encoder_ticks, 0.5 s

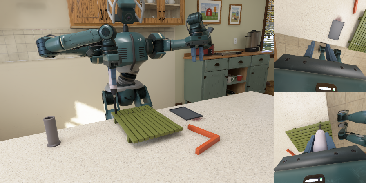R joints 95 51 -84 111 -83 98 -30, 425 -208 200, 0 1 -100, -100 0 0, 33. L joints 91 60 -66 115 -87 107 -125, 423 264 263, 17 0 -99, 0 -100 0, 36. Torso joints 327. Base. Camera 1165 -380 343, -90 35 -25, 37 93 -5
3130,2629,1093,3306,1099,3160,1707,33,3079,2726,1299,3355,1054,3262,622,36,327,0,0,2048

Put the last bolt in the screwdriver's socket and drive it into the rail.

3124,2631,1091,3307,1094,3155,1706,0,3079,2726,1299,3356,1054,3261,622,36,327,0,0,2048
